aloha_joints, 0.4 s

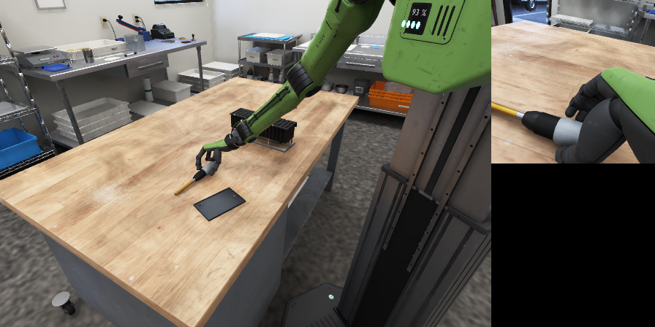R joints -14 40 43 14 87, 314 -579 21, 44 16 -88, 58 -80 15, 41, tips 15 18 125, 24 74 126, 6 74 126, -10 41 61. Torso joints 858. Base. Camera 536 281 606, -35 -77 -54, -91 42 0
[-0.252, 0.699, 0.748, 0.236, 1.521, 0.42, 0.015, 0.018, 0.125, 0.024, 0.074, 0.126, 0.006, 0.074, 0.126, -0.010, 0.041, 0.061, 0.858, 0.000, 0.000, 0.000]

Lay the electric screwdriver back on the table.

[-0.287, 0.718, 0.801, 0.214, 1.556, 0.52, 0.015, 0.014, 0.125, 0.024, 0.080, 0.126, 0.006, 0.081, 0.126, -0.010, 0.040, 0.067, 0.858, 0.000, 0.000, 0.001]
